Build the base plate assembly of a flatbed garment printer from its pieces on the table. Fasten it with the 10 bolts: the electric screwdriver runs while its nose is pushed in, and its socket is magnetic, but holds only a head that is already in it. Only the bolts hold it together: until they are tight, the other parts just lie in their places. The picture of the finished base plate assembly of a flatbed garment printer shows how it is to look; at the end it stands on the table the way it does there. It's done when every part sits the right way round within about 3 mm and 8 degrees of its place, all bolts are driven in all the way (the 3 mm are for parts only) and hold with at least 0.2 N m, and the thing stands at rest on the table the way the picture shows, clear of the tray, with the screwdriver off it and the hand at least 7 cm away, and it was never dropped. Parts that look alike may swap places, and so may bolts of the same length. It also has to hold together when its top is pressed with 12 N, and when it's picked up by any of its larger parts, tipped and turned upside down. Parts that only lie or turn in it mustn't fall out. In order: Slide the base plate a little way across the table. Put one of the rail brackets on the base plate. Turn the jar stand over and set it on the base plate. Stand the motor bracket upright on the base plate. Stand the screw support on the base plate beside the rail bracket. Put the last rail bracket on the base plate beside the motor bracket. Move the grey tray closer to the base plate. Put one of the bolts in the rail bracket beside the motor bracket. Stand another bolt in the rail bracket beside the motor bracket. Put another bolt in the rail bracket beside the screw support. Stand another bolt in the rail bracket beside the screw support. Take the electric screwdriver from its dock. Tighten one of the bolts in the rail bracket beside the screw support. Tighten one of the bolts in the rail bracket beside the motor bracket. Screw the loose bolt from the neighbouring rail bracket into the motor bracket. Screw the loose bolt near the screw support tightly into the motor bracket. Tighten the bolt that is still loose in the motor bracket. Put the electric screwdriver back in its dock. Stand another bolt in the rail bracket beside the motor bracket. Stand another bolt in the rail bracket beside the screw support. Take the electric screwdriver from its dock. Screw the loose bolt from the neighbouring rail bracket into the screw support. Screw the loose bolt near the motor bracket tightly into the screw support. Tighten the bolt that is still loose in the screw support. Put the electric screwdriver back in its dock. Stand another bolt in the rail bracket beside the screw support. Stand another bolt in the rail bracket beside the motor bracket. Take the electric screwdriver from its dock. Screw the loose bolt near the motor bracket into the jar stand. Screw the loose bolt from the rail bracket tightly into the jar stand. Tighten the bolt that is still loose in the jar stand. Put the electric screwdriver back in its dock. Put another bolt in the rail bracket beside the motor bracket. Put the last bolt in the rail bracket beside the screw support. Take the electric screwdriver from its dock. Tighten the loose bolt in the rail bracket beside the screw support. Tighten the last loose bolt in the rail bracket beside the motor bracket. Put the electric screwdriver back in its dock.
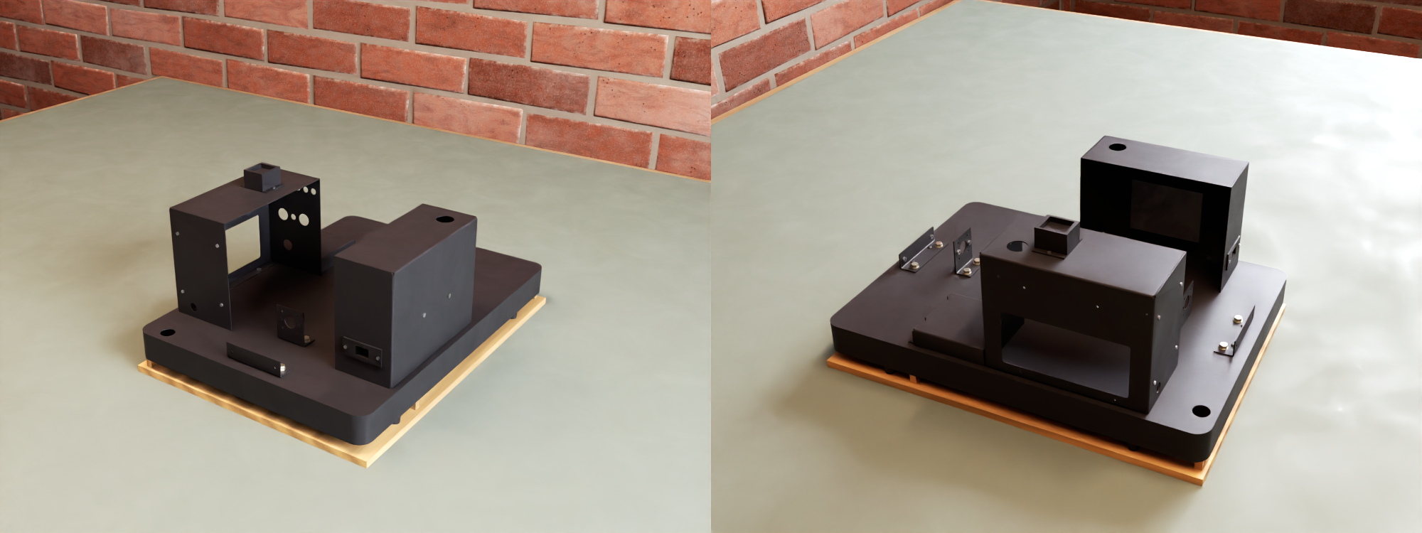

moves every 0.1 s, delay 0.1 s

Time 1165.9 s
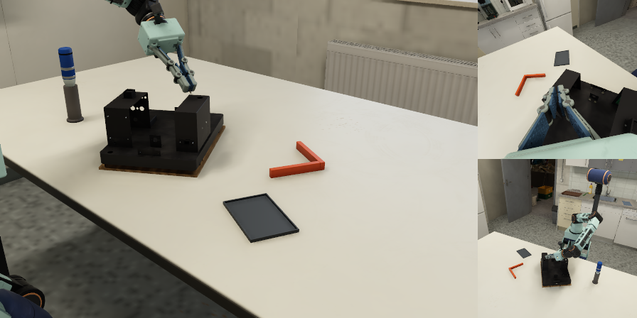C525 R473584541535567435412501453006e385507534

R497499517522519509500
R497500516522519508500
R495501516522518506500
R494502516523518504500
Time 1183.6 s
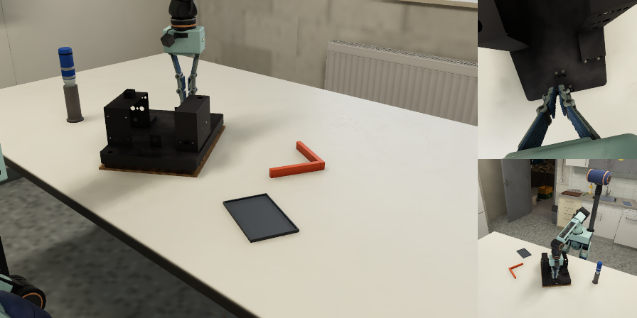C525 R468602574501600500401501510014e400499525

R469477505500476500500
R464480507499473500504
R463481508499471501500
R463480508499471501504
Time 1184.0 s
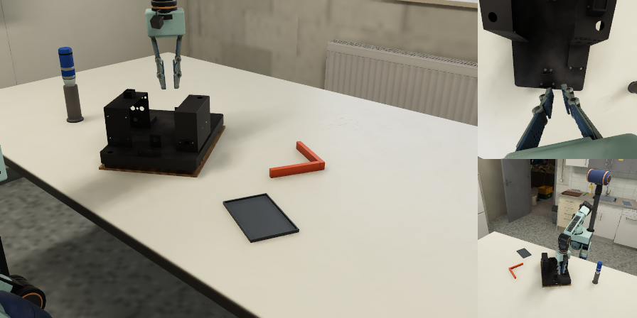C525 R454592577501600500404501473024e391489521

R461479508500471500500
R459479508500471500505
R460478509500471501500
R461478510499471501504
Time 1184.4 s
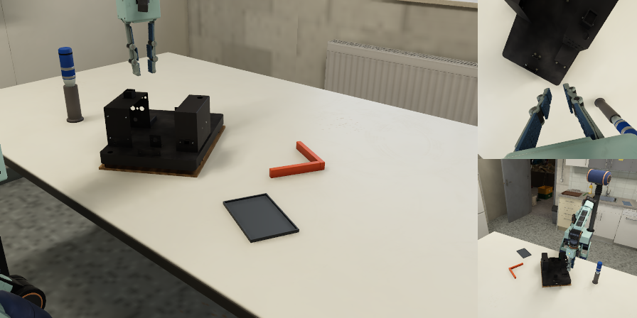C525 R436582580501600501425501434034e384481515

R460479509499471501500
R458479509500471501504
R460479509500471500500
R462481510500471500505
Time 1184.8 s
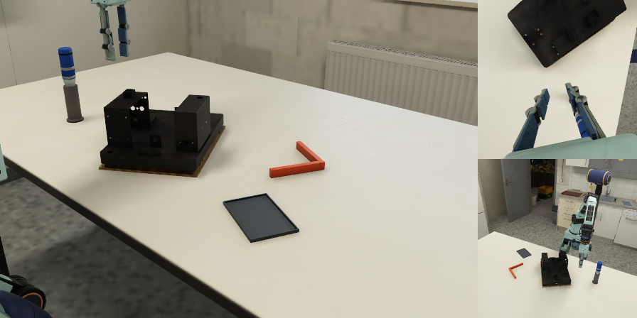C525 R417572584501600500466501406044e378476510

R461483511500470501500
R460484510499470501504
R460484509499470500500
R460485509500472500503
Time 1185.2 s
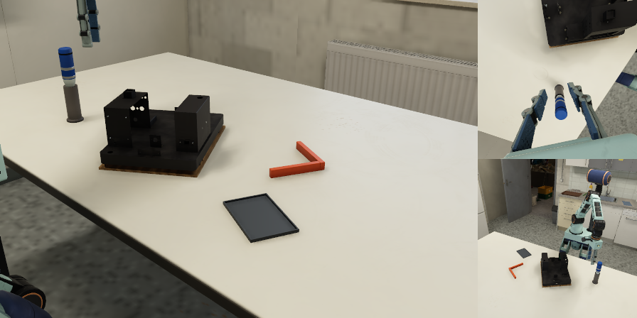C525 R399564589501600500511500401055e374474507

R466489508500476500500
R475493506500481501500
R483496504500488501500
R490497502500493501500
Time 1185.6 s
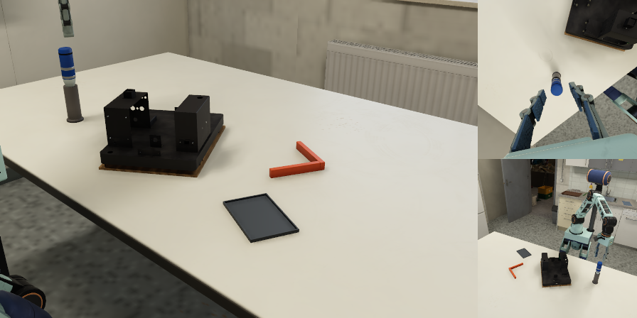C525 R388561591500600500538500408059e371473507

R496499501
R500500500500500500504
R500500500
hold
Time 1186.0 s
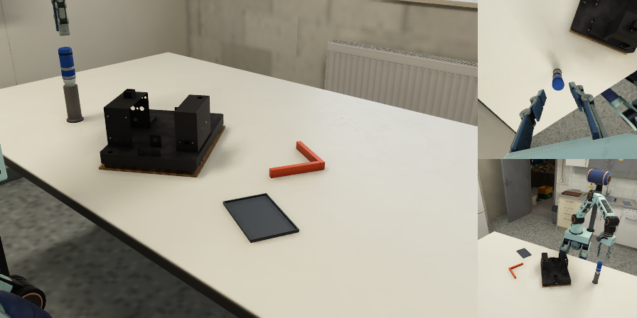C525 R386560592500600500542500409063e371473507

R500500500500500500497
hold
hold
hold
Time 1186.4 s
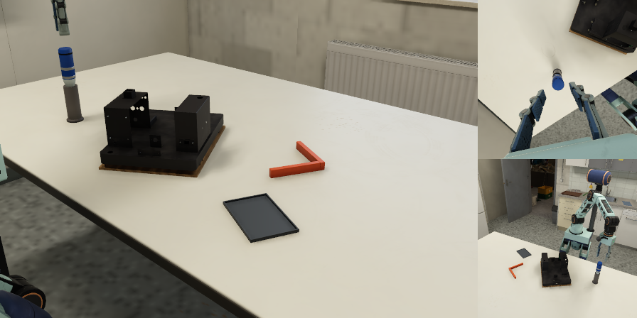C525 R386560592500600500542500409060e371473507

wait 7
R500501500
R500505500
R500509500
R501514500
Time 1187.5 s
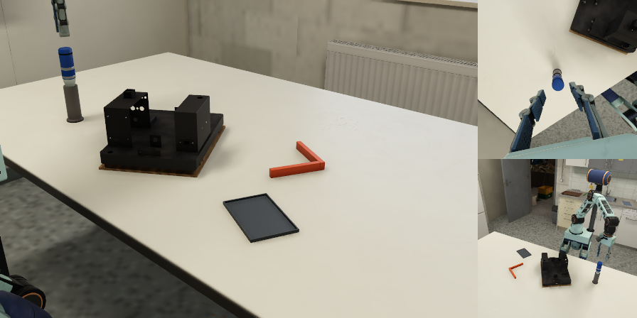C525 R386562592500600500542500409060e371473507

R501518499
R500523499
R499527499
R499530500
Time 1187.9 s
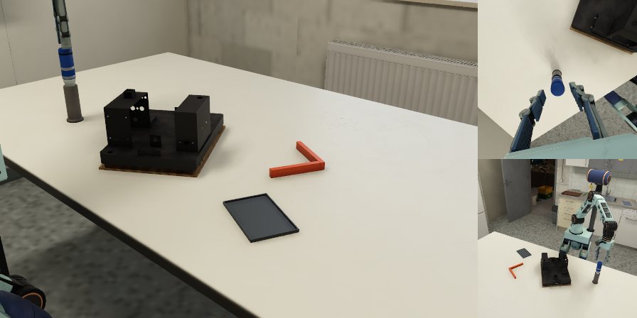C525 R386574591500600500542500409060e371475509

R499530501
R500530500
R500529499e497507509
R500524500
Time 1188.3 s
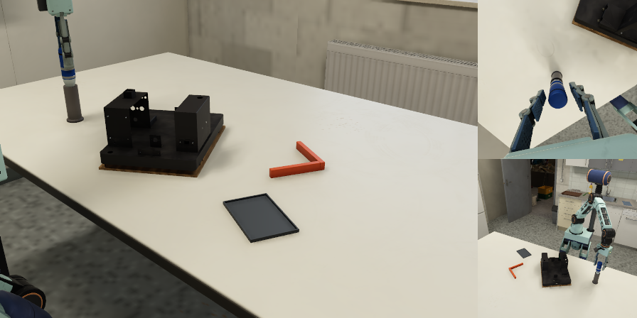C525 R386585591500600500542500409060e371478513

R499517500
R500510500
R500504500
hold
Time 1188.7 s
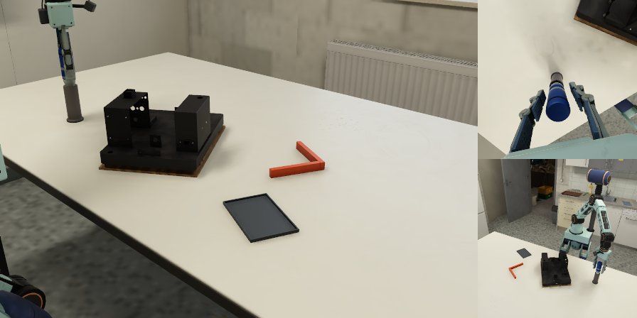C525 R386591591500600500542500409060e370480515

hold
R500500500
hold
R500500500500500500460
R500500500500500500460
R500500500500500500460
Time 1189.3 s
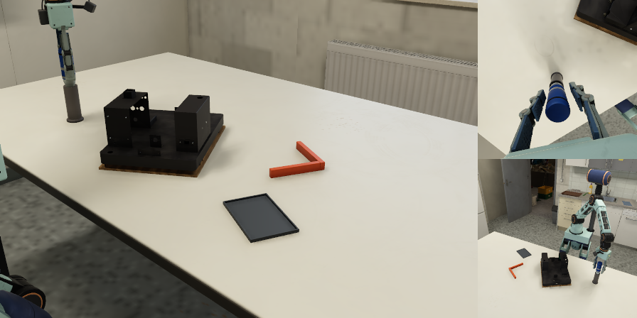C525 R386591591500600500542500409042e370480515

R500500500500500500460
R501500499500500500490
R501500499500500500490
R501500499500500500490
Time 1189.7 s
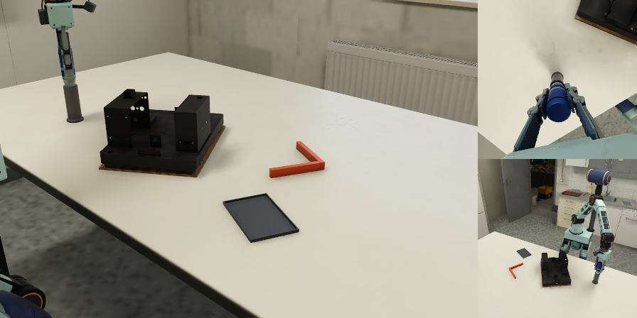C525 R386591591500600501542501409036e370480515

hold
hold
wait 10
R501497499
R501493499
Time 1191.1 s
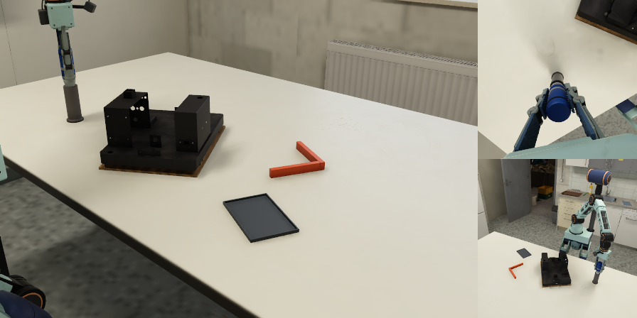C525 R386591591500600501542501409036e371479515

R500485499
R499476499
R500468499
R501463500
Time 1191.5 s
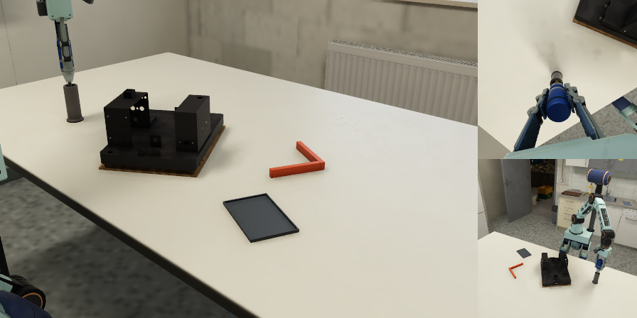C525 R386581591500600501542501409036e370476511

R500462501
R500462501
R502467498499500500500
R506473496
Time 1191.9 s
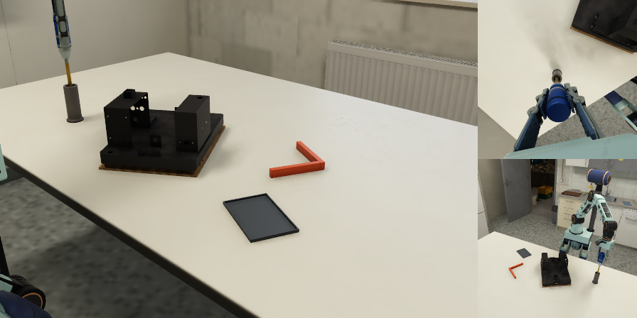C525 R387564591500600500542500409036e371473507

R512479493
R519482489
R525486484
R528491482
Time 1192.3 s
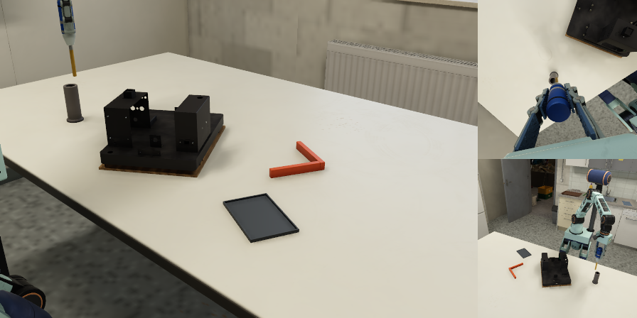C525 R394558586500600500542500409036e373470502

R527493483
R523494485
R516495490
R510496494
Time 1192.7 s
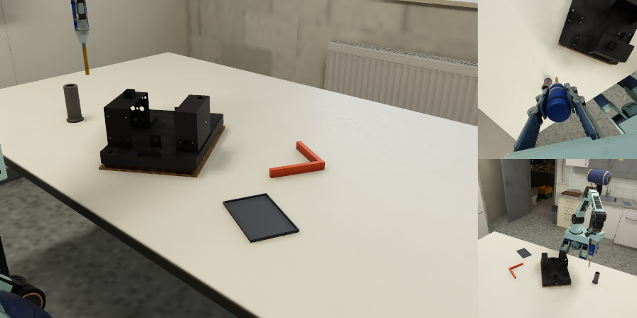C525 R405555580500600500542500409036e377468498

R504498498
hold
hold
hold
hold
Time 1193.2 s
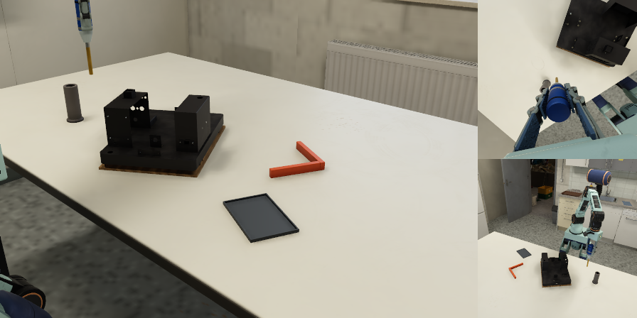C525 R405555579500600500542500409036e377468498

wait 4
R502499499
R507500499500502500500
R514502499500504500500
R523504498500506500500
R532506497501508500500
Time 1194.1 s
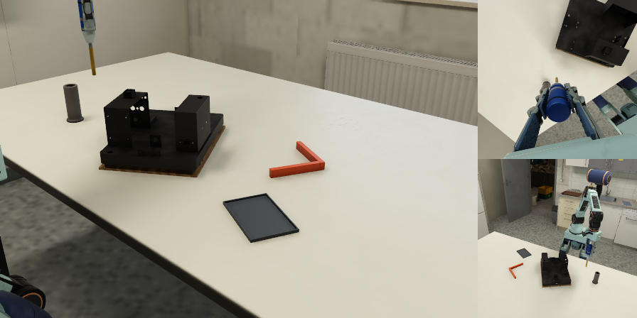C525 R410556579500600500538500408036e379468499

R538508496501510500500
R543510496500511500500
R546511496500511500500
R546512496500512499500
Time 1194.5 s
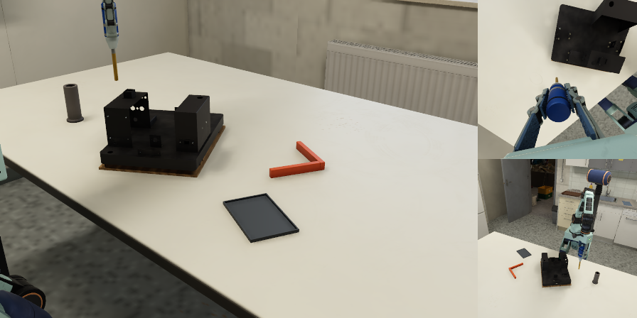C525 R427561577500600500523500403036e386472504

R546511495500512499500
R546511496500512499500
R547510496501512499500
R546509497501512499500
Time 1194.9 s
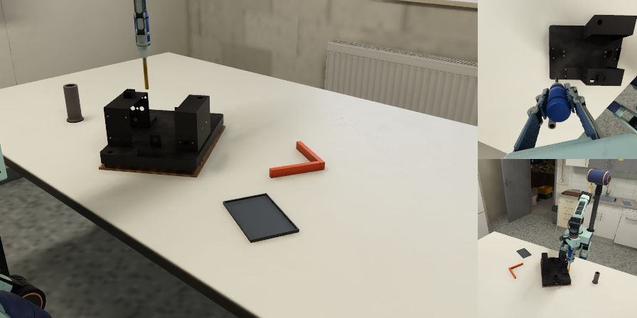C525 R448566576500600500505500400036e395479509

R545510497500511500500
R543511497500511500500
R538510498501510499500
R528506498501507499500
